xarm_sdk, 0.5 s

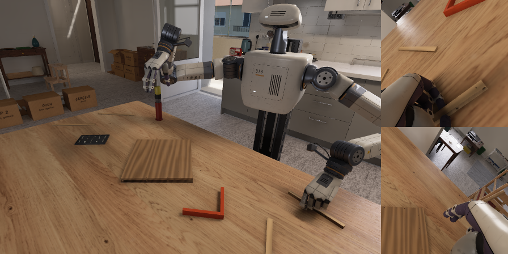R 536 -321 322, 0 0 -100, 100 0 0, 96, tips 15 -12 123, 24 105 124, 6 106 125, -10 39 70, -21 38 62. L 490 309 -6, 1 0 -100, -93 36 -1, 1, tips 18 -36 105, 19 -58 106, 6 -44 63, -10 -43 56, -22 -41 51. Base. Camera 1191 298 564, -74 -52 -43, -58 82 1
right.set_servo_cartesian([535.9, -320.6, 321.8, 179.7, -0.3, 90.2])
right.set_gripper_position(850)
right.move_thumb(15.1, -12.3, 123.0)
right.move_index(23.9, 105.4, 124.4)
right.move_middle(5.9, 106.2, 125.3)
right.move_ring(-10.3, 39.5, 69.8)
right.move_little(-21.1, 38.3, 61.7)
left.set_servo_cartesian([489.6, 309.4, -5.7, -179.6, 0.1, -111.3])
left.set_gripper_position(5)
left.move_thumb(18.4, -35.9, 105.0)
left.move_index(19.4, -58.4, 106.0)
left.move_middle(6.1, -44.5, 63.1)
left.move_ring(-10.0, -43.0, 55.8)
left.move_little(-21.7, -41.4, 50.8)
base.move(0.0, 0.0, 0.0)

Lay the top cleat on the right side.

right.set_servo_cartesian([542.6, -299.6, 328.8, 173.9, -3.9, 100.2])
right.set_gripper_position(502)
right.move_thumb(15.1, 12.4, 124.3)
right.move_index(23.8, 78.5, 125.4)
right.move_middle(5.9, 82.6, 125.3)
right.move_ring(-10.3, 40.4, 66.1)
right.move_little(-20.6, 38.7, 59.9)
left.set_servo_cartesian([489.2, 302.4, 29.1, -179.6, -0.6, -112.9])
left.set_gripper_position(0)
left.move_thumb(18.8, -46.1, 101.2)
left.move_index(20.5, -48.4, 101.7)
left.move_middle(6.1, -44.6, 63.1)
left.move_ring(-10.1, -43.3, 55.7)
left.move_little(-21.3, -41.4, 50.8)
base.move(0.0, -0.2, 0.0)
